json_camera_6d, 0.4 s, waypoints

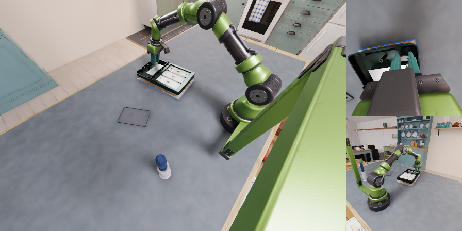R -118 -351 800, -17 44 88, 54 -71 46, 23. Camera 533, 0 -55 -84
{"arm": {"position": [-0.118, -0.351, 0.800], "rotation": [-0.823, -0.554, 0.123, 0.543, -0.705, 0.456], "gripper": 0.023}}

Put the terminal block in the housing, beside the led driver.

{"arm": {"position": [-0.118, -0.346, 0.805], "rotation": [-0.819, -0.559, 0.131, 0.550, -0.698, 0.459], "gripper": 0.000}}
